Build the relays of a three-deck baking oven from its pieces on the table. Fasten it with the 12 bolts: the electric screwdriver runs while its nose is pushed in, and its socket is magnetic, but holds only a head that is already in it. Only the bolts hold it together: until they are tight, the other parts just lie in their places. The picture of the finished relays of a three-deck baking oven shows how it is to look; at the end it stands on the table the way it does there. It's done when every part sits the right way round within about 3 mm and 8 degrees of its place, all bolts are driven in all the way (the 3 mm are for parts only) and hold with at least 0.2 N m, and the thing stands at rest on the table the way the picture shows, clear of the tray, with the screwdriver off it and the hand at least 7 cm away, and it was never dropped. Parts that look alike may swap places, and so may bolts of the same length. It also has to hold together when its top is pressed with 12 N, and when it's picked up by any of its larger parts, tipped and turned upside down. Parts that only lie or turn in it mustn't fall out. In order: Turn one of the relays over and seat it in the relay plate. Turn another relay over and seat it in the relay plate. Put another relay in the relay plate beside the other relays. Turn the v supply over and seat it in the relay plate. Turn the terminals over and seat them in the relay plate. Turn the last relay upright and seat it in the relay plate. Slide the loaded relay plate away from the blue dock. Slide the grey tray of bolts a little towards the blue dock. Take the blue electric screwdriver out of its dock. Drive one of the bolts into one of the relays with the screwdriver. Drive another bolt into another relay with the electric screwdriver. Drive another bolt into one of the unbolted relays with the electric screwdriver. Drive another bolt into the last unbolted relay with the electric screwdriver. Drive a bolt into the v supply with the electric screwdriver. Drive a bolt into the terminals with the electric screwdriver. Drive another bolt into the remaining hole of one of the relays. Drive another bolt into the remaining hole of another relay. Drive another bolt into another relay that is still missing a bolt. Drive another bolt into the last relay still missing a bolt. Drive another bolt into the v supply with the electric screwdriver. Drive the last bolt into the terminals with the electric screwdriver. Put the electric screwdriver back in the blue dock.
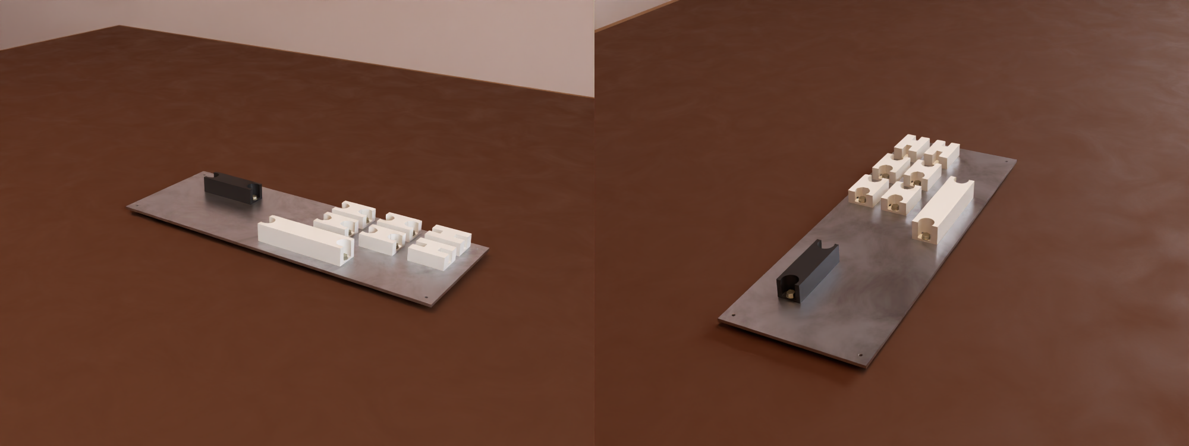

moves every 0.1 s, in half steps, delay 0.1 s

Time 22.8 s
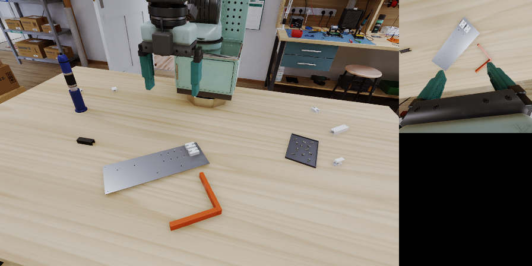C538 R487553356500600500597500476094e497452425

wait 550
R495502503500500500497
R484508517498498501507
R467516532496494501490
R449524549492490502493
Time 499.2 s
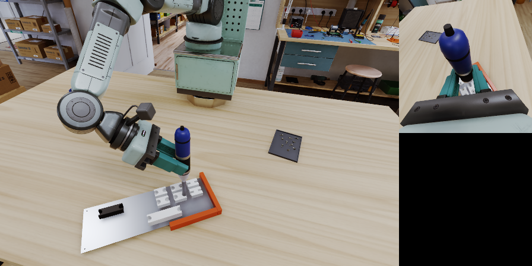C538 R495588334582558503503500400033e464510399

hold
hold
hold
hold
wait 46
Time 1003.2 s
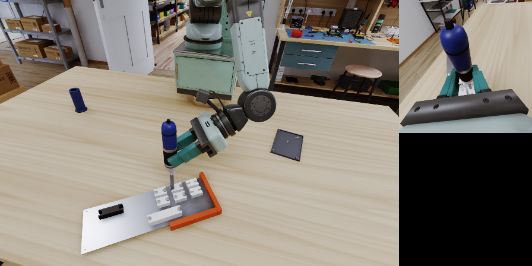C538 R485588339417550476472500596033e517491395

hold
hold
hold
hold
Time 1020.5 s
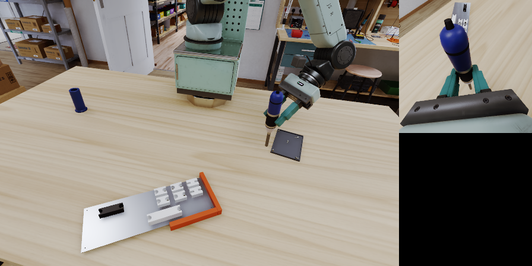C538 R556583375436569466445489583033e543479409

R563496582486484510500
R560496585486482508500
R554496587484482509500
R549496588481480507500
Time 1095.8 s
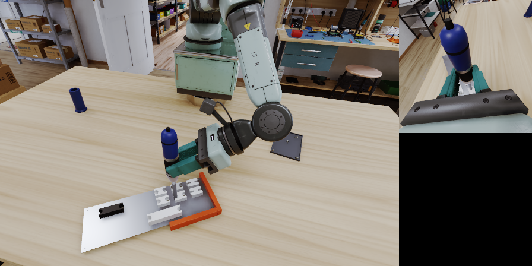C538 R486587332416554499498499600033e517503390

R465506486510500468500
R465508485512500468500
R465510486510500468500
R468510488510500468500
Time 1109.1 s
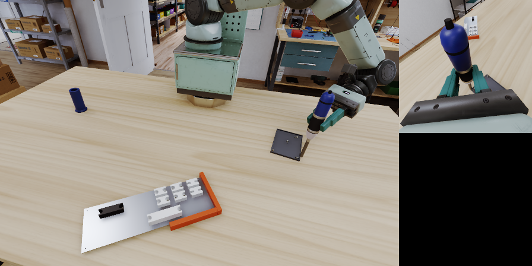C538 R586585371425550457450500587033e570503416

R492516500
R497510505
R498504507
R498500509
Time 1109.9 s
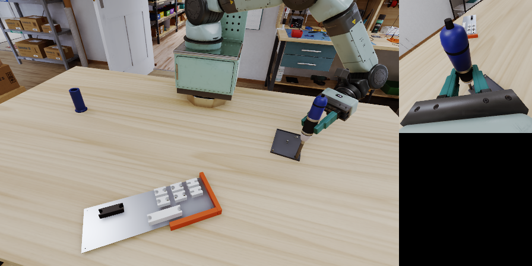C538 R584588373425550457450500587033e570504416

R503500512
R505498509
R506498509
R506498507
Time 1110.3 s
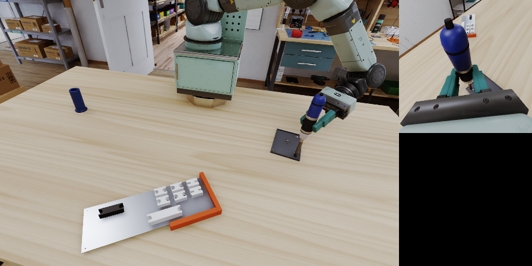C538 R584588376425550457450500587033e570503417

R503498505
hold
hold
hold
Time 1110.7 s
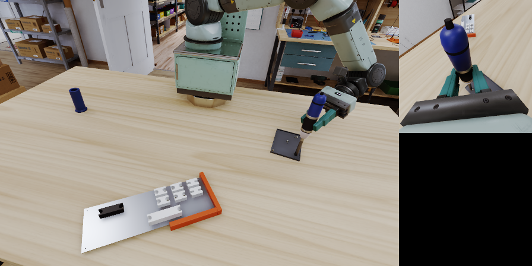C538 R585588377425550457450500587033e571503417

hold
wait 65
R500494500
R500478500
R498464499500502500500
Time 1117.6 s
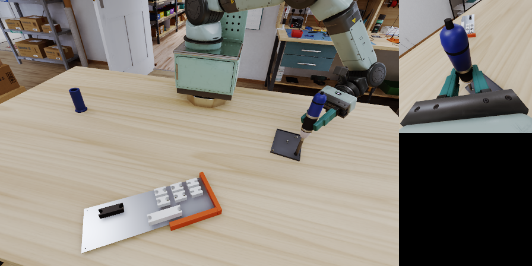C538 R585588377425550457450500587033e571503417

R491468496502512493500
R484480494507522486500
R478490496507528481500
R477496498507530481500
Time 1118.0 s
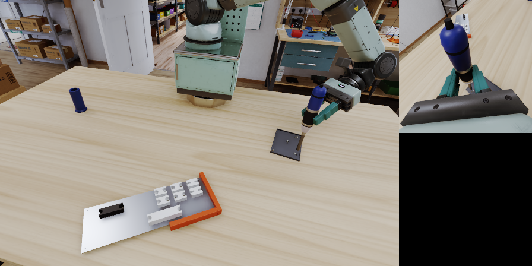C538 R582582376425557467460501592033e567498416

R475500500507528481500
R476500502505528480500e455486473
R476502504503528481500
R477504506503530481500
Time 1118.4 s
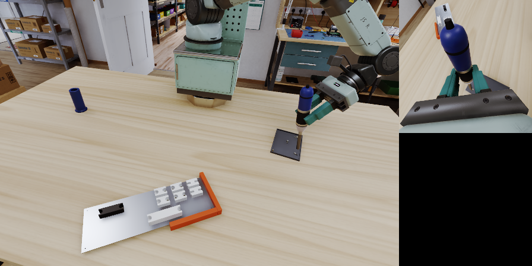C538 R577582376429569486481501598033e558494410

R478506510503530479500
R476506513501530479500
R477506514501528479500
R479508516499528480500
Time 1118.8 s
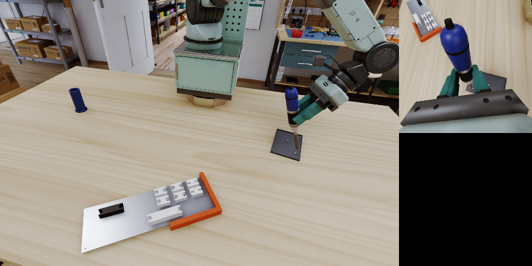C538 R572584378438579500501501600033e548490406

R482508519497530480500
R483510521497528480500
R483512523496528478500
R486512524495528481500
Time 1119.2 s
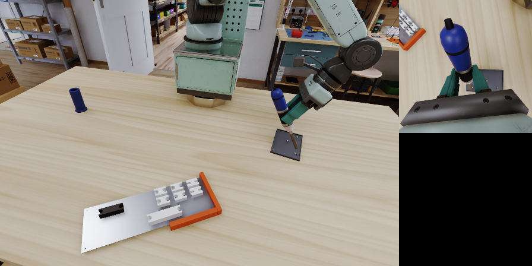C538 R567587383455589511525501597033e538484404

R488512526493528481500
R491512529493530481500
R493514529491530482500
R496514530491528482500
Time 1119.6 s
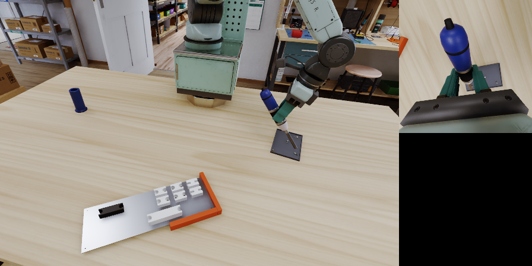C538 R565590389471595514546501589033e530478404

R498514530489528482500
R500516529489530482500
R503516528488528485500
R506518529486528485500
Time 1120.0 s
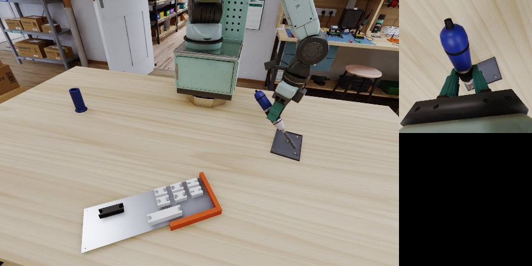C538 R565594395487599510565501576033e526472407

R510518530486528485500
R512518528484528486500
R514520529484528488500
R515520527485528490500
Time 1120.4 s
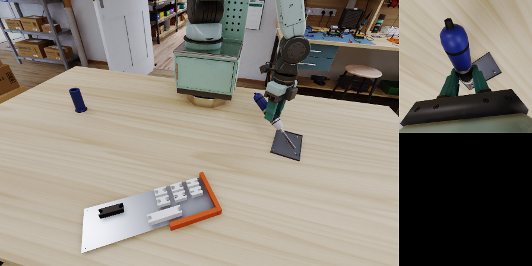C538 R567599401500600499580501560033e532467414

R517520524485526490500
R516518523485522492500
R513518517488520495500
R512522513488518495500e599528577
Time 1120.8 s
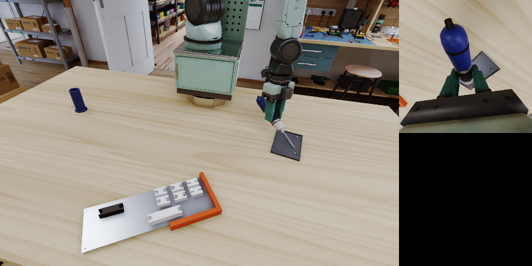C538 R570604406506599487589500545033e554466428

R511520510491514496500
hold
hold
R500498500
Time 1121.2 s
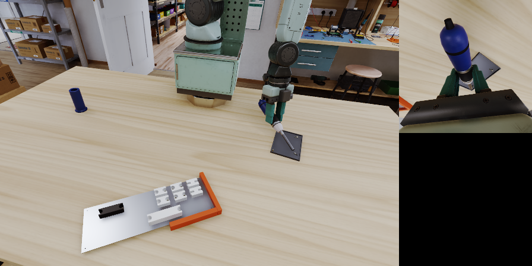C538 R572607408507598482593500537033e568471440

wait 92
R493500498499492498500
R484500494499484498500
R477500492500476500500
R472500489501472502500e500506492
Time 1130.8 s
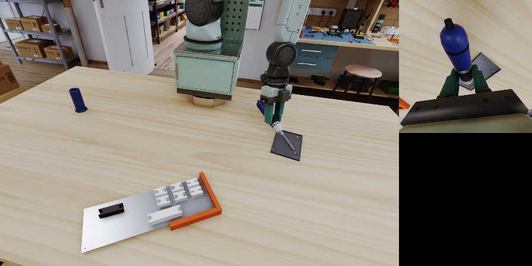C538 R571607407509598482590500543033e568471439

R471500485501470502500
R473500484500468500500
R474500482500468500500
R476502480500470500500
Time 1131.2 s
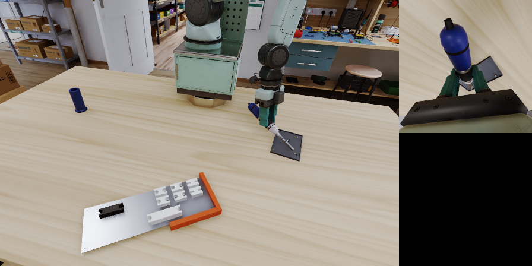C538 R565608404512598485578500562033e568472437

R483504484500478500500
R491508490500486500500
R496510493498492501500
R501510496
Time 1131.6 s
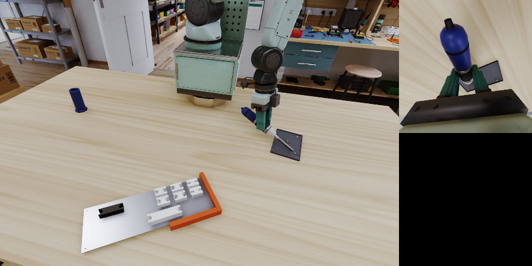C538 R561609401514598487566500575033e566474432

R504506499
R504502499
R504500499
R503500497
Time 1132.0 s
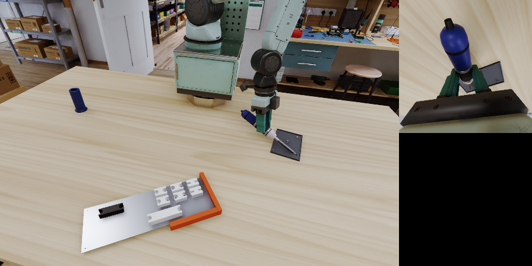C538 R562611400515598486565501576033e568477432

R501500498
R501500498
R505500497
R507500496
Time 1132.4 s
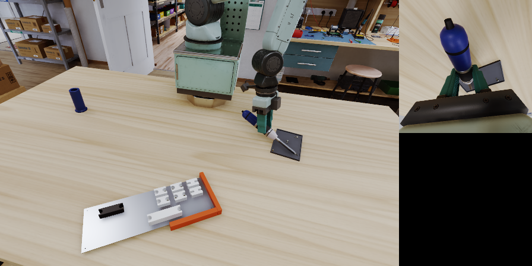C538 R563611399515598486565501576033e568476432

R509500502502506501500
R513500511502512501500
R519502516501518502500
R522502519500522500500
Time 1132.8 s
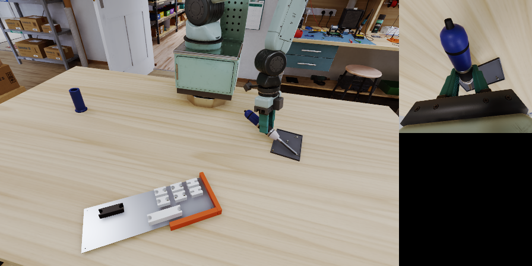C538 R564610399514598486569501573033e567476432

R522502519502524499500
R523502517502524499500e507498511
R523500517502524499500
R521500517502524501500
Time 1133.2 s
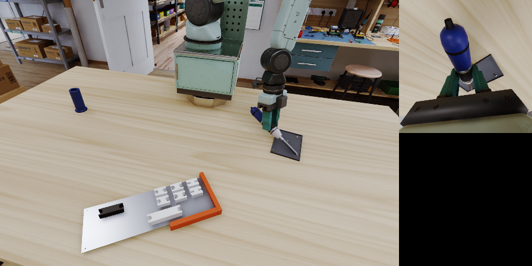C538 R569611403511598483581501559033e571475437

R523500515502524501500
R524500512502524501500
R525500510502526499500
R523500508502526499500
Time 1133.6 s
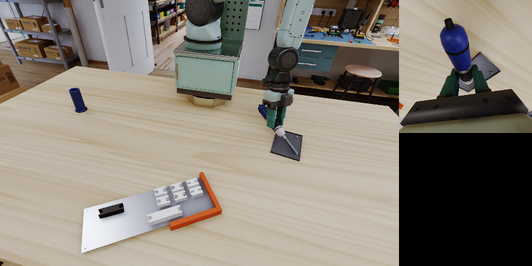C538 R574611406508598481590501543033e572475440

R524500506502526499500
R526500503502524499500
R525502502502524499500
R525502502502524501500
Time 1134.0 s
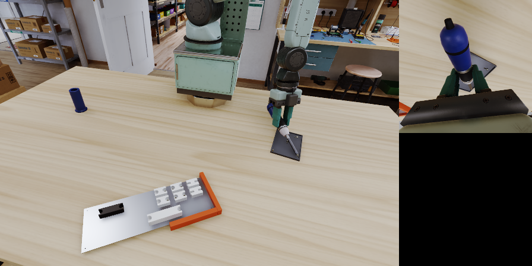C538 R580611407505598480597500524033e572474440

R525500502502526501500
R527500499502526499500
R526500497502524499500
R524500496502524499500
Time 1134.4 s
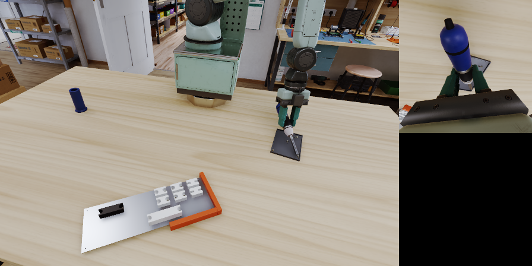C538 R586611407501598479600500505033e573475441

R519500495502518499500
R511500493502508499500
R505500495
hold
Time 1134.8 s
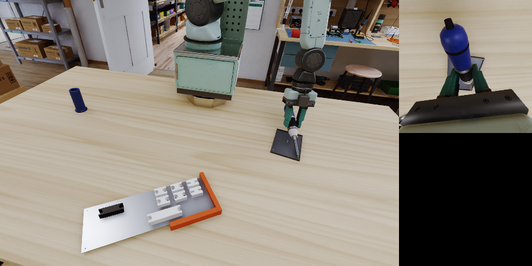C538 R589611406498598479600500492033e573477440

R501500498
R501500496
hold
R500500494
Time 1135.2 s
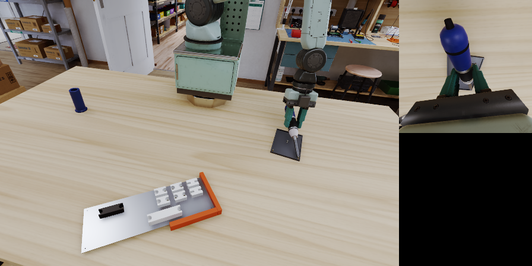C538 R589611405497598480600501491033e573477440

R500500492
R500500492
R499500490
hold
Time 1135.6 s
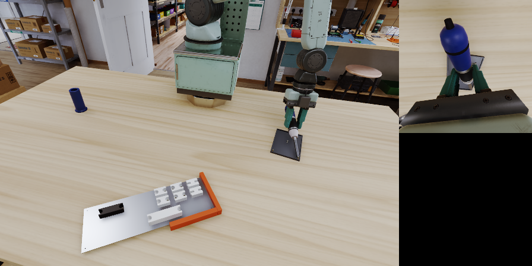C538 R589611405497598481600501491033e572477438

R500500492
R500500492
R500502492499500498500
hold
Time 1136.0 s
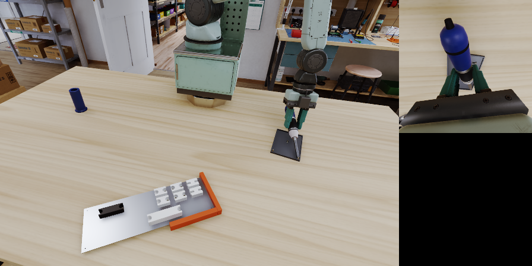C538 R589611404497598481600501491033e572477438

hold
hold
R501492502
R501486510
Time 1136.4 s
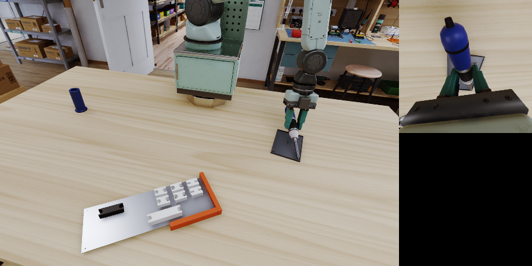C538 R589611403498598481600500491033e572477437

R501472512
R501460510
R499470504e479476497
R499488502
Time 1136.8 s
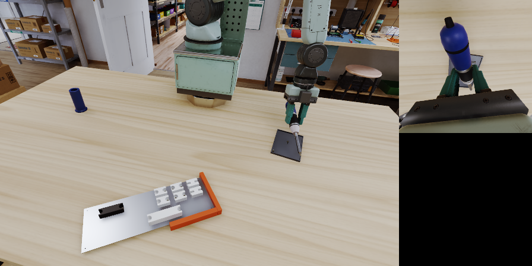C538 R589606406498598480600500491033e570472440

hold
hold
hold
hold
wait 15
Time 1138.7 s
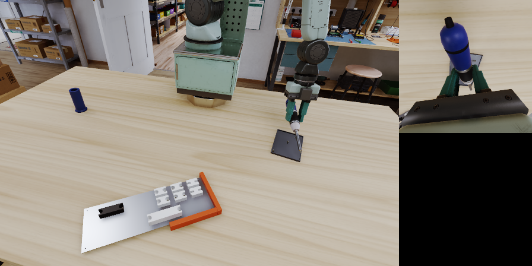C538 R589604406498598480600500491033e568471439

hold
hold
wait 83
R487494499504496499500
R468490498508490500500
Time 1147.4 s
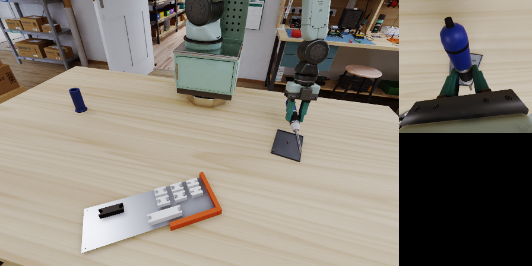C538 R589604406498598481600500492033e568471439

R440482493513482501500
R417476491517476502500
R402472489521474501500
R397474488523472502500
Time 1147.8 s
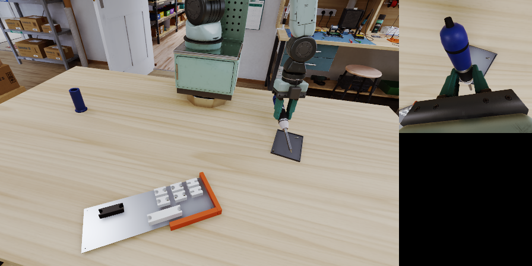C538 R575600404500600491600500507033e555466429

R396476484524470504500
R399476479522470504500
R403476478522472506500
R405476476523470508500
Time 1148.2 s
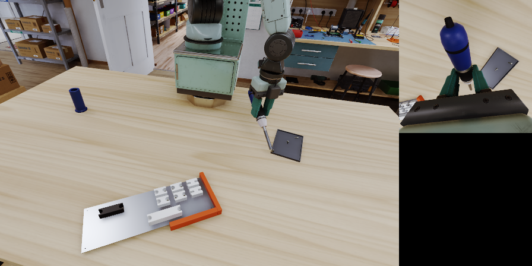C538 R552595401497600508596500529033e525464414

R409476470521470509500
R411478468520470511500
R414478463520470511500
R417478460520470513500
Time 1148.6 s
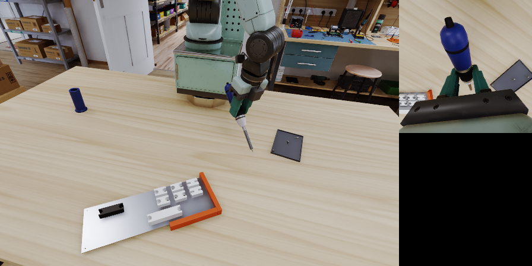C538 R533590394487597522587500550033e506465410

R420480455518470514500
R427480453516472514500
R428480449515472517500e485524483
R432480448515470517500
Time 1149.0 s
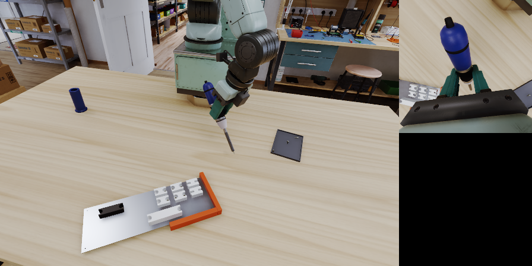C538 R516586384472591531574500568033e499469407

R437482442515470517500
R441484441513470519500
R444486436511470520500
R447486433510470520500
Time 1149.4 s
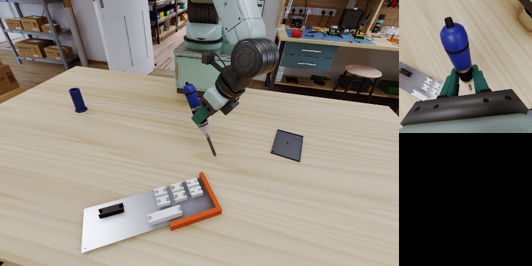C538 R502582372453582532557500583033e498475403

R449486433510470522500
R450488430510468522500
R455490431508470521500
R457490433506470521500
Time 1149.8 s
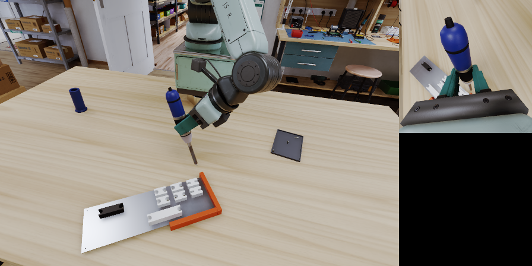C538 R490580357435572526537499593033e502483398

R458492437504468524500
R461492438502468524500e515528486
R461492440502468522500
R462494442502470522500
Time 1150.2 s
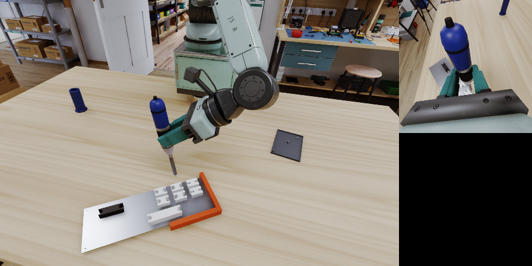C538 R481578344420559512515500599033e505489395

R471504454499474519500
R481520468500482515500
R491518482500490508500
R498508492
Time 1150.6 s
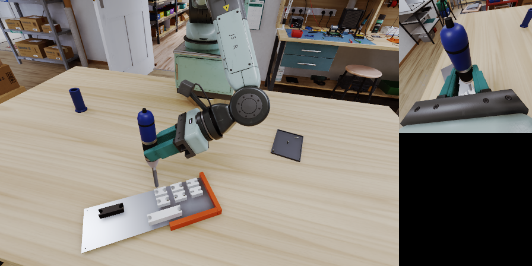C538 R475580335413549500499499600033e507495392

R501500498498498501500
hold
hold
hold
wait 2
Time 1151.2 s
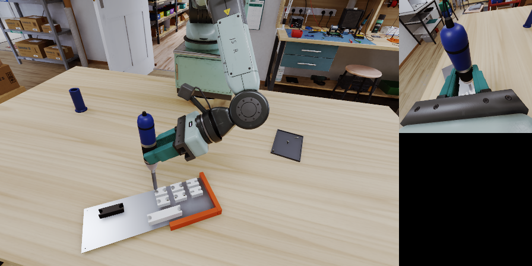C538 R475581335412548498498500600033e508496392

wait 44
R500500500
R501506502
R501510502
R500510500
R500508500
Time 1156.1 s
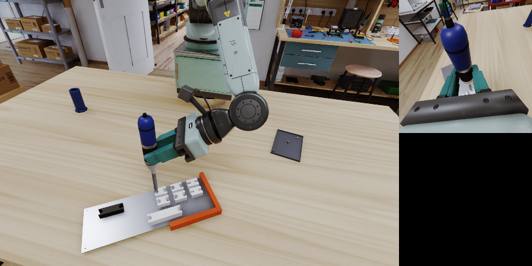C538 R475582335412548498498500600033e508497392

R500508500
R500508500
R500506500
R500504500
